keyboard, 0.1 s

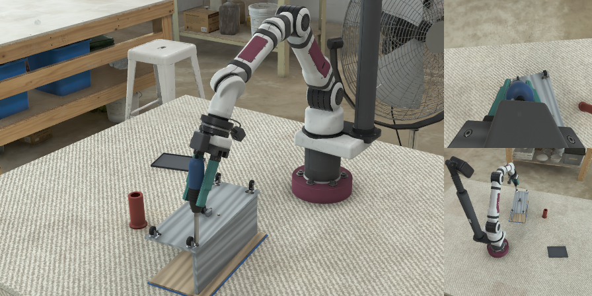R -78 651 1207, -31 88 -35, -68 5 73, 32. Camera 887, -1 41 91, 100 3 0

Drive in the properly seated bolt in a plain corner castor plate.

> s1 x9
